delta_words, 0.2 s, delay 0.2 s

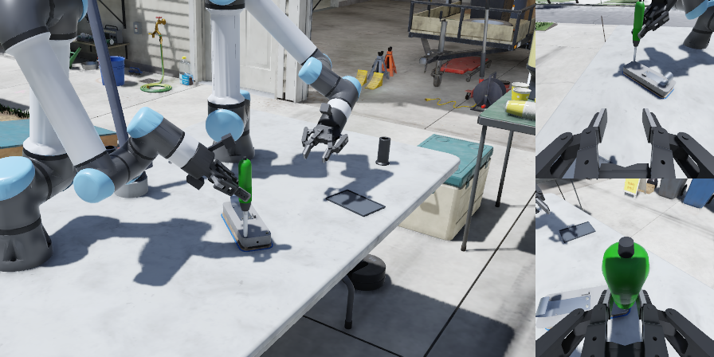R -52 597 1311, 78 62 10, 14 -1 -99, 31. L 153 608 1594, -39 47 -79, -89 0 45, 50. Camera 758, 1 40 92, 100 -2 0

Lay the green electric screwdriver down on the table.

R up 1 ccw 2 close 10 L open 1
